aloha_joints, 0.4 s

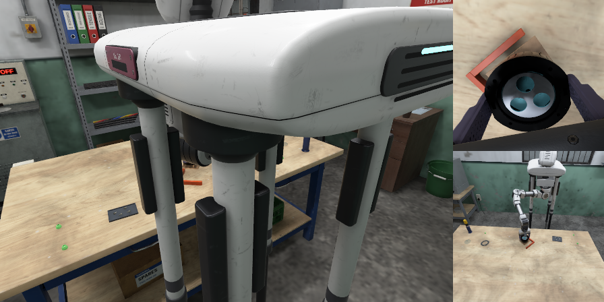R joints 68 101 -110 97 -81 69 2, 724 -205 107, 0 0 -100, 40 -92 0, 89. Torso joints 675. Base. Camera -355 295 678, 76 -50 -42, -56 -83 -2
[1.190, 1.764, -1.916, 1.693, -1.406, 1.212, 0.031, 0.81, 0.675, 0.000, 0.000, 0.000]

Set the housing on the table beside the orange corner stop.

[1.221, 1.728, -1.939, 1.613, -1.416, 1.200, -0.094, 0.71, 0.675, 0.000, 0.000, 0.000]
